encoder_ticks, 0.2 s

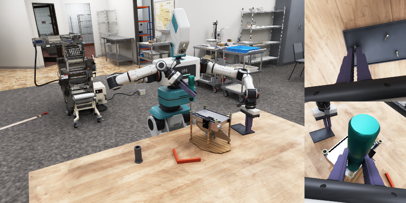R joints 98 71 -73 135 -90 59 26, 436 -128 316, 55 54 -64, 71 -71 1, 31. L joints 78 38 -89 78 -98 82 -59, 540 239 17, 0 0 -100, -99 16 0, 7. Torso joints 308. Base. Camera 1533 -942 768, -85 41 -34, 45 89 -5
3166,2853,1218,3587,1023,2720,2339,31,2940,2479,1030,2933,936,2977,1381,7,308,0,0,2048

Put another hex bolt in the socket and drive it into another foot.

3160,2853,1213,3587,1017,2715,2339,0,2940,2476,1031,2928,936,2978,1379,0,308,0,0,2048
